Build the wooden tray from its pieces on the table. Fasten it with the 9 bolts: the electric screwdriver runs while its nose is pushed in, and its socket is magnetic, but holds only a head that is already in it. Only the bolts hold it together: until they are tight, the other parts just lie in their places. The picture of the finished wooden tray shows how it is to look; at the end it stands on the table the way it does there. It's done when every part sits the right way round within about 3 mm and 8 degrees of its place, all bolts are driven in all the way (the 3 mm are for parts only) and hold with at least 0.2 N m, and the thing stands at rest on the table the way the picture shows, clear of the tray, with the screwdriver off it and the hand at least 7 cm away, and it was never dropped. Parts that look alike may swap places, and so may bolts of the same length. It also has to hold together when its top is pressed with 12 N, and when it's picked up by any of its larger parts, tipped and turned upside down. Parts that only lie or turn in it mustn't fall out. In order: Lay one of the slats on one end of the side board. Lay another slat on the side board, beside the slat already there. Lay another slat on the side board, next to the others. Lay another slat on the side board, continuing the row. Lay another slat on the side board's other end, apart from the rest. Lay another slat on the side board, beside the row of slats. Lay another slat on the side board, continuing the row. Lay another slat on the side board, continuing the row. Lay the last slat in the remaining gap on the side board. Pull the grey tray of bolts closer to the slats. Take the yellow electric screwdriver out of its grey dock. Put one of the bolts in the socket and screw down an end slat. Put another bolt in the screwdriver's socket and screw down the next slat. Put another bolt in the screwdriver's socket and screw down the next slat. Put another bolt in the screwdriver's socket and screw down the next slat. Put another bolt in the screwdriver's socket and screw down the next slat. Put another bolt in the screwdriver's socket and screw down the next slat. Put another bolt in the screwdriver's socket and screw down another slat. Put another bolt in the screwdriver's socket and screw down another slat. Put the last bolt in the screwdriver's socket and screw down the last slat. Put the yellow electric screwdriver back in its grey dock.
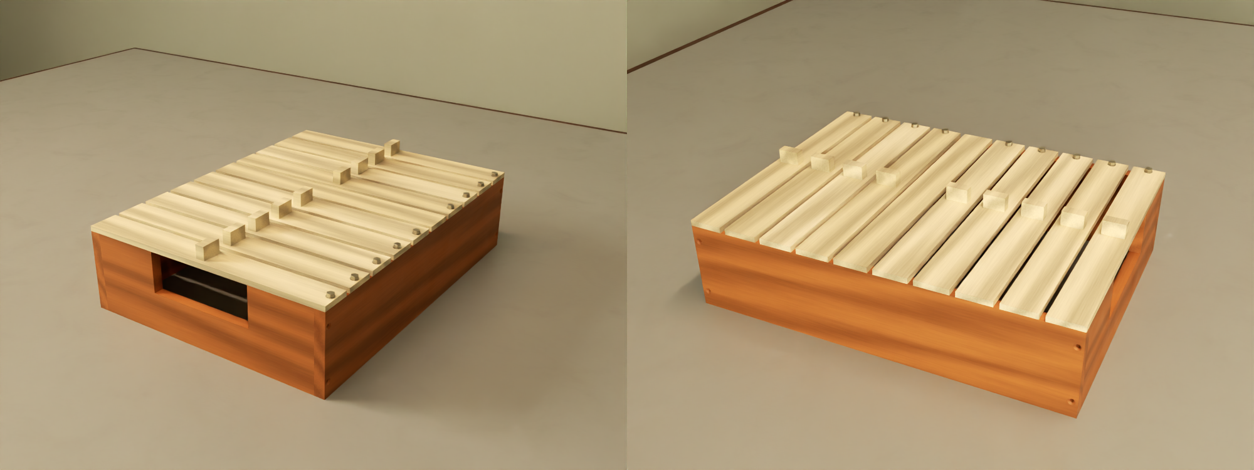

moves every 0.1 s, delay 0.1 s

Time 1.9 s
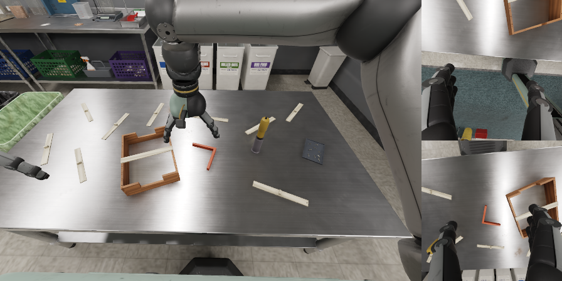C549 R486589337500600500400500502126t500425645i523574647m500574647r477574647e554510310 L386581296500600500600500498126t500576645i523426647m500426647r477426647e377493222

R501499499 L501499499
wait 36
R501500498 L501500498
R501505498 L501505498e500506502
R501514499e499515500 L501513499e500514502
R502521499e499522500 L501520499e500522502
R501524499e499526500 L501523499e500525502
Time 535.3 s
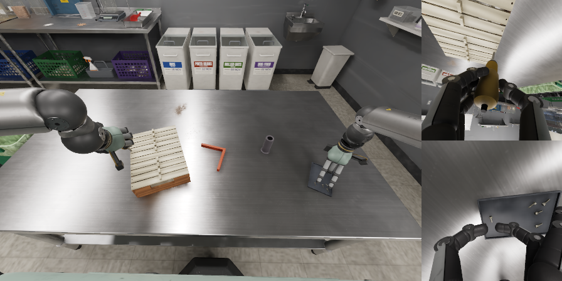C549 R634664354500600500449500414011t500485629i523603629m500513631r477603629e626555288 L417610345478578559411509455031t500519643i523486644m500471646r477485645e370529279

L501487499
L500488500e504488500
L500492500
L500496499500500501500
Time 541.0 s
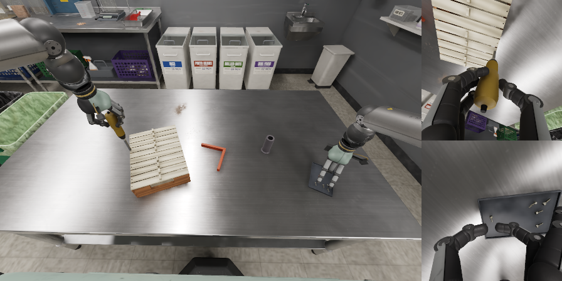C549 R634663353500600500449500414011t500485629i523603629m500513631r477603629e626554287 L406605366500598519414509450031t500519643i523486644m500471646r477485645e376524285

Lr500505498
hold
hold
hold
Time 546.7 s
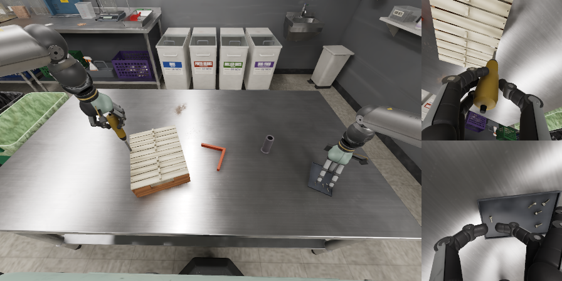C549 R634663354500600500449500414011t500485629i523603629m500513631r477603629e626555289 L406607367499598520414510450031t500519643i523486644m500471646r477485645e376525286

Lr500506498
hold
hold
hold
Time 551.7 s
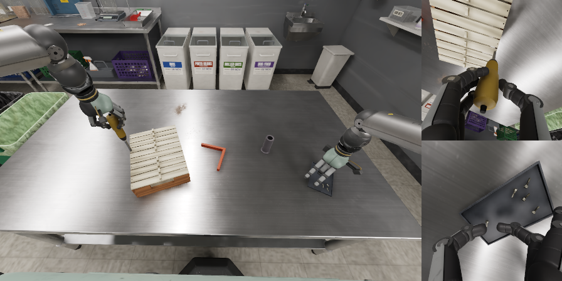C549 R631665350500600500416500446015t500483629i523603629m500515631r477603629e628557285 L406607367499598520414510450031t500519643i523486644m500471646r477485645e376525286

R500484503500515500500t500505498i500494505m500493497r500495504 Lt500477490
R500485504500516500500t500506497i500494505m500492496r500492507 Lr500506497
R500490504500515500500t500505498i500494505m500493497
R500499502500510500500t500498502i500504496m500504503r500504496
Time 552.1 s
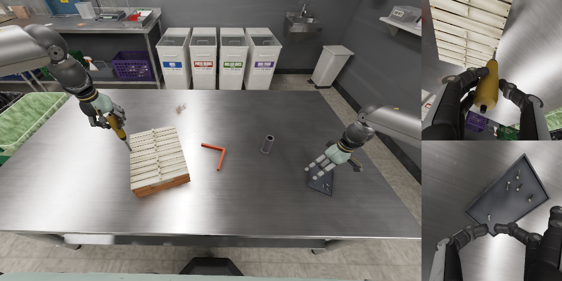C549 R631660352500600500406500465004t500487627i523598633m500509627r477598634e628556285 L406607367499598520414510450031t500519643i523486644m500471646r477485645e376525286

R501506500500505500500t500497502r500505495
R500509500500502500500m500506503r500504497
R499507500i500503498
R499503500i500501500r500504496
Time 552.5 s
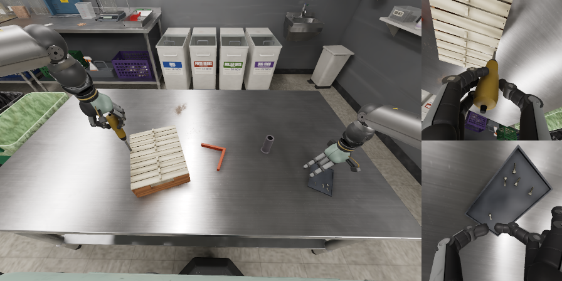C549 R631662353500600500404500472010t500485629i523602629m500513631r477599633e627558286 L406607367499598520414510450031t500519643i523486644m500471646r477485644e376525286

Rr500503497
Ri500499501
hold
hold
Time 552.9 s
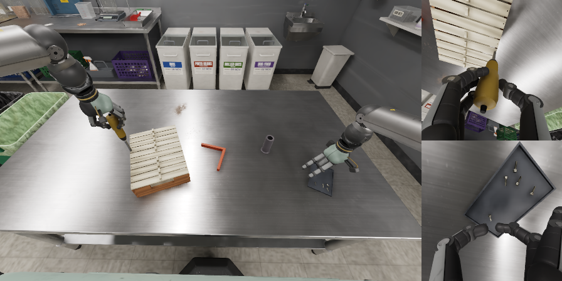C549 R631663353500600500404500472011t500485629i523602629m500514631r477602629e627558286 L406607367499598520414510450031t500519643i523486644m500471646r477485644e376525286

hold
hold
hold
hold
hold
hold
hold
Lr500506498
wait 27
R499500499500499500500 L499503499
R499503499500497500500 L499500499
R500506500500494500500 L496498497501500499500
R500508500500490500500 L487500492504500493500
R500509500500489499500 L479503488507500487500e471516466
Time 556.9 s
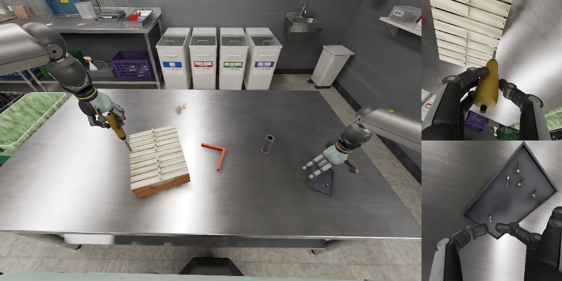C549 R631665353500600500406500466011t500485629i523602629m500514631r477602629e626559287 L405606366501598521414511451031t500519643i523486644m500471646r477485644e372527282

R499507499500492499500 L474505484509500485500
R499505499500495500500 L473506483509500484500
R500504498 L474508484509500483500
R500503499t500502500m500498500 L476506486509500485500i500505498
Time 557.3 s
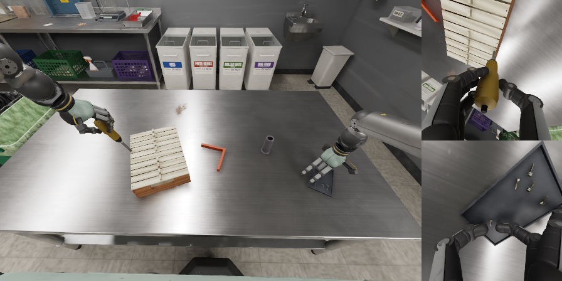C549 R632669353500600500410500456011t500485629i523602629m500514631r477602629e626561288 L395609361522592532419536453031t500520644i523486644m500472646r477485644e360538263

Rt500505500m500495500 L483500489507500489500t500474488i500507498m500532487r500508497
L491493494505501493500
Rt500504500m500495500 L502493496503502496500i500506498r500507498
Rt500504500m500495500 L513495496503504497500t500473488
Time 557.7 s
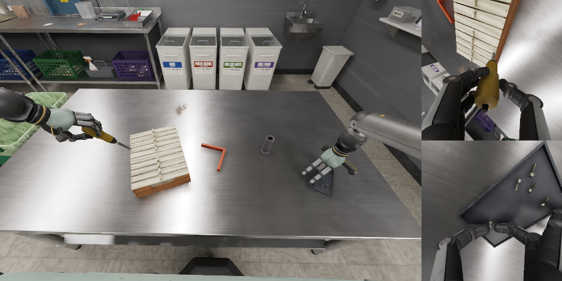C549 R632669353500600500410500456003t500489629i523603629m500509631r477602629e626561288 L389609357536584540425552458031t500520644i523487644m500472646r477486644e357544253

Rm500495500 L526495494505508496500
Rt500504500 L535494492507512495500
R500500499t500500499m500498499 L541493490509514494500
Rt500503498i500498502m500494496r500497503 L544494488510515493500
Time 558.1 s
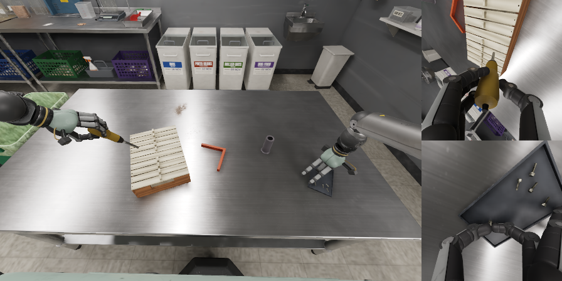C549 R632669353500600500410500456000t500491629i523603629m500506631r477602629e625561288 L401608355546579541424559473031t500520644i523487644m500472646r477486645e356547250

R501499499t500504496i500494505m500491494r500494505 L547494487511515492500
R501497500t500505496i500492507m500491494 L547494487512515492500
R500495500r500494505 L549493488513515492500
R499494499t500505497i500494505r500494505 L548493489513514492500
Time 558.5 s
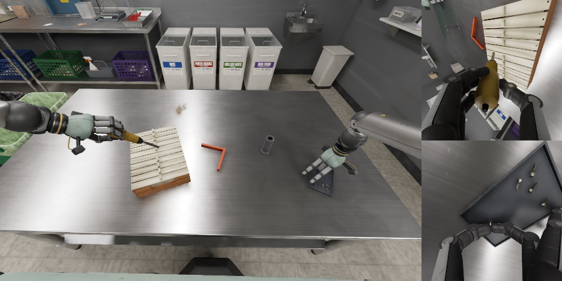C549 R632669353500600500410500456000t500491629i523598633m500505630r477597634e625561288 L422605350563566540427569500031t500520644i523487644m500472646r477486645e355549247

R499493498i500493505r500493505 L547494490513514492500
R497491498500502500500i500494504m500492495r500493505 L546494490514513492500
R490488499500505501500 L547493489515512492500
R480487500500508502500i500496503r500496503 L546493488514511492500
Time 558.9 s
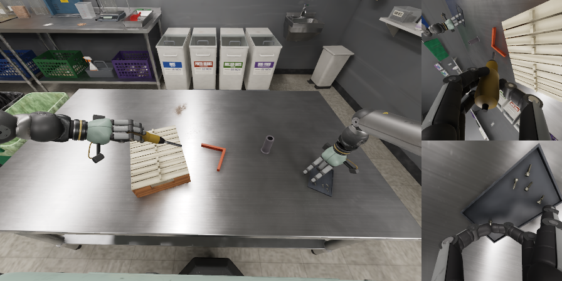C549 R630666353500600500409500458000t500491629i523590639m500505630r477590639e627559287 L442603346577551538438573528031t500520644i523487644m500472646r477486645e356550249

R469487501499512504500i500495503r500498501e497494504 L540495490512509494500
R460487501497515505500i500496502 L533499494510507495500m500532488
R455486501497517505500i500499500r500501499 L525503498506504496500
R454486501497518505500i500498501 L517505500
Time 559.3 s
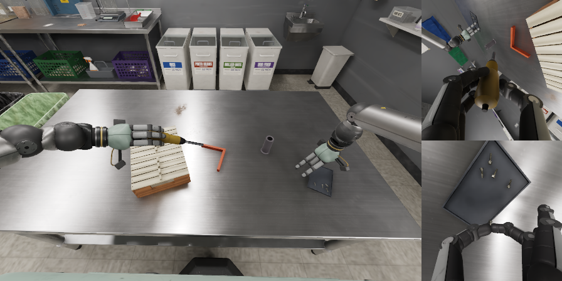C549 R616661354494600498403494476000t500491629i523585642m500505630r477584643e626558288 L459602343585539535448572547031t500520644i523487644m500472646r477486645e357550256

R454485501496518505500i500496502 L509503500501500499500
R453485501496518506500 L505502499
R452486501495518506500
R453486501495519505500i500497501e488495514
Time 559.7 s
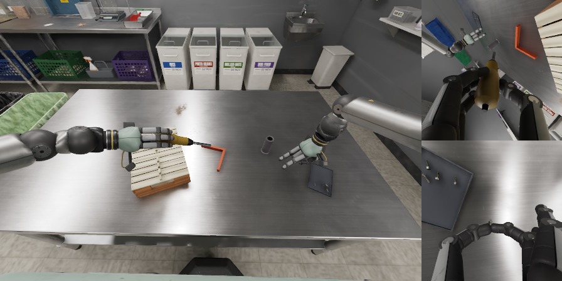C549 R596655354485599496401486503000t500491629i523582644m500505630r477584643e623558291 L463604343586537535449572548031t500520644i523487644m500472646r477486645e358550259

R452486503495519505500
R452485503495518505500i500497501e486497514
R450486502493519505500e484495516 Le501503502
R450485502493519505500
